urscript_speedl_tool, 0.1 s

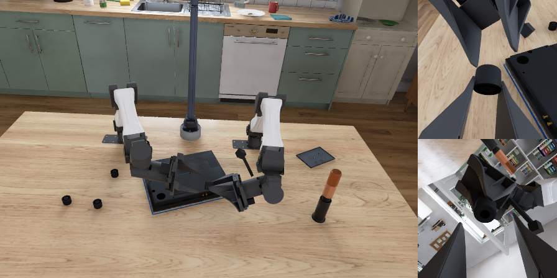R -5 669 693, 99 14 -6, 12 -51 85, 56. L 47 677 688, -94 34 -8, 2 30 95, 28. Camera 850, 3 58 81, 100 -5 0

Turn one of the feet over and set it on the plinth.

speedl(in_tool([0.008, -0.008, 0.043, -0.07, 0.04, 0.04]), a=5) # right
rq_move(65) # right
speedl(in_tool([0.000, 0.000, 0.000, 0.00, 0.00, 0.00]), a=5) # left
rq_move(169) # left
